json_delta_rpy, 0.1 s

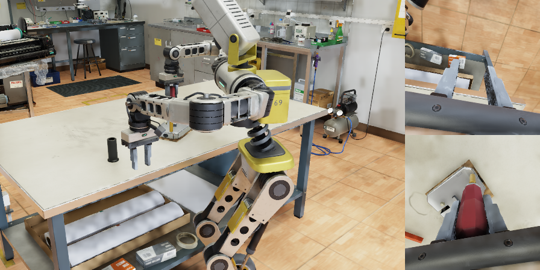R 252 -398 204, 3 2 -100, 84 55 3, 32. L 420 196 164, 1 0 -100, 86 51 1, 38. Base. Camera 454 1394 730, -18 -91 -37, -98 19 1

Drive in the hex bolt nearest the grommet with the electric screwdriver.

{"right": {"position": {"x": 0.0, "y": 0.0, "z": -0.3}, "grip": 0.20}}
